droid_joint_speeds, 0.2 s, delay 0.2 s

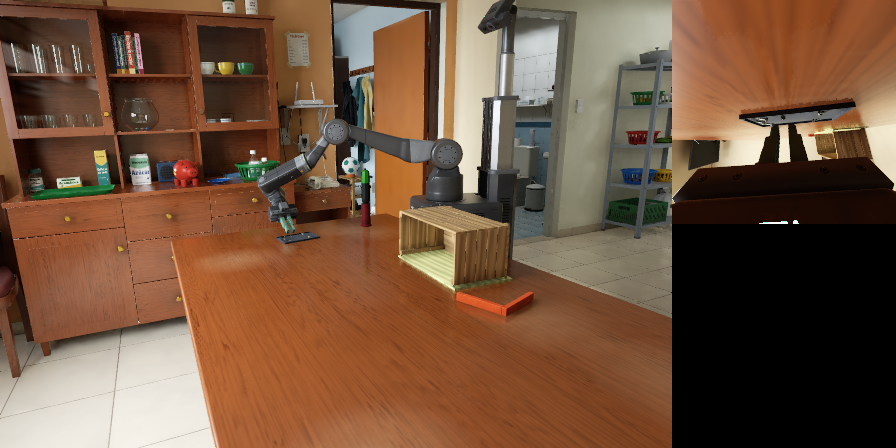R joints 10 84 32 47 98 52, 682 9 792, -29 79 -55, -94 -34 0, 12. Torso joints 483. Base. Camera 626 1699 1210, -7 -97 -23, -100 8 -3

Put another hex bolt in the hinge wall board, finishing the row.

[0.00, 0.04, -0.01, 0.00, -0.02, -0.02, 0.89, 0.000, 0.000, 0.000, 0.00]
